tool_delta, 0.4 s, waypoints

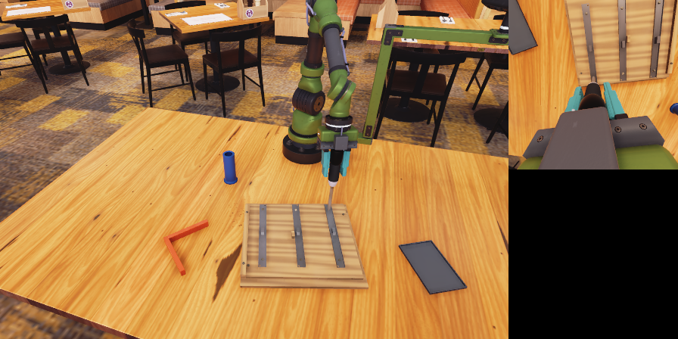R 205 554 717, 0 98 -21, -100 -1 -4, 39. Camera 720, -1 60 80, 100 2 0

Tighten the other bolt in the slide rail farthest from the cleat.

R498500505499500500490
